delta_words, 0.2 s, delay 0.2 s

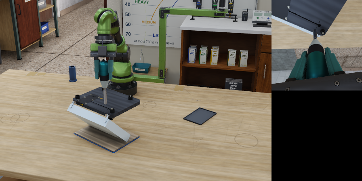R -125 525 1340, -2 96 -28, 100 0 -6, 39. Camera 840, 0 40 92, 100 1 0

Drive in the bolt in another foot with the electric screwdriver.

R right 27 down 4 near 23 tipnear 1 ccw 2 close 10
